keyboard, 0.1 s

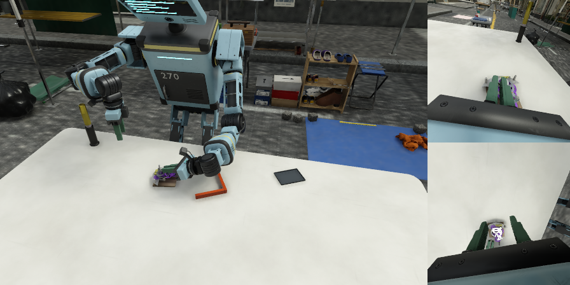R -376 595 887, 0 100 0, -10 0 100, 48. L -202 734 826, -88 37 30, 35 7 93, 6. Base. Camera 818, 0 59 81, 100 1 0

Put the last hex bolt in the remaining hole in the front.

L> a2 f5 i1 x6
